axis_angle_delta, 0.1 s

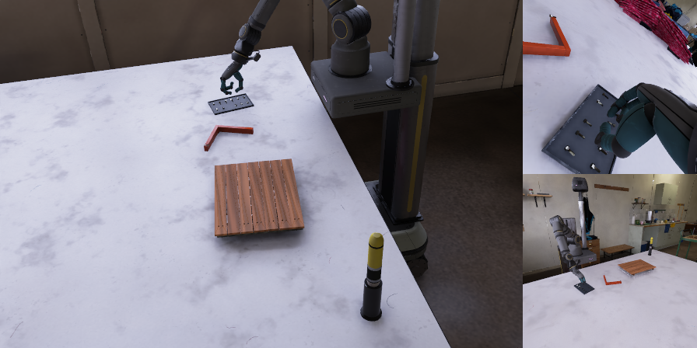R 460 -100 803, -10 20 -98, 99 15 -7, 5, tips 15 27 90, 15 52 92, 5 36 62. Base. Camera 617 1750 1802, -10 -80 -59, -98 17 -6

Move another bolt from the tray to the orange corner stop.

position: 0.0 0.2 -0.4; rotation: -0.03 -0.05 1.00 0.3; thumb: 0.0 0.0 0.0; index: 0.0 0.0 0.0; middle: 0.0 0.0 0.0
base: 0.0 0.0 0.0
